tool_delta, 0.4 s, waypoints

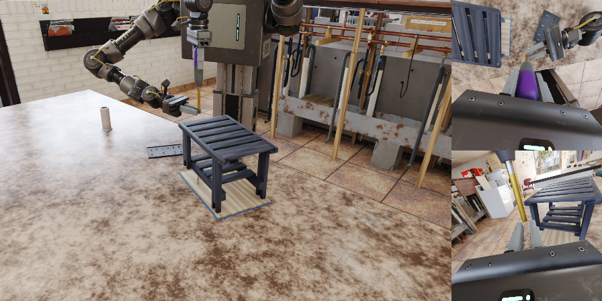R -99 438 1220, 86 8 -50, -50 0 -87, 14. L -90 261 1214, -1 100 0, -42 0 91, 33. Base. Camera 624, 1 44 90, 100 -3 0

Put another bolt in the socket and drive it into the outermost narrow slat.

R496500487500495503500 L500501493500500499467 B500500500
